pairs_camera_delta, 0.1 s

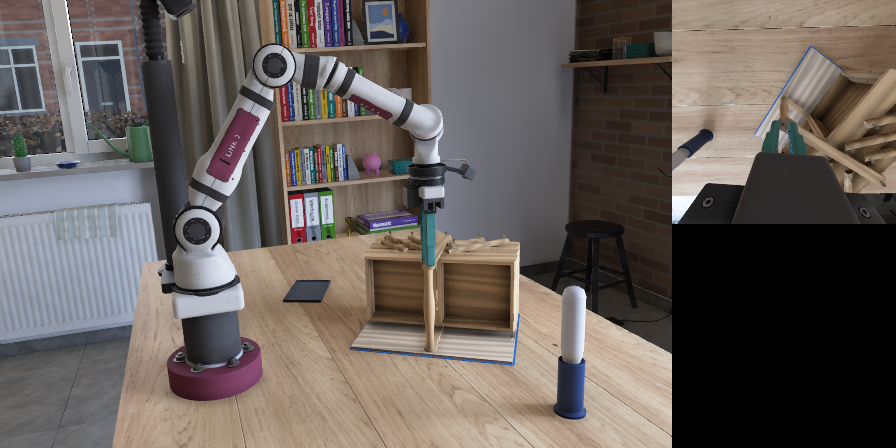R 172 61 1104, 6 97 23, -15 -22 96, 12. Camera 523, -6 -97 -23

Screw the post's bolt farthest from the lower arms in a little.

position x=-1 y=+0 z=+0 rotation rx=-1.5 ry=-24.3 rz=-5.9
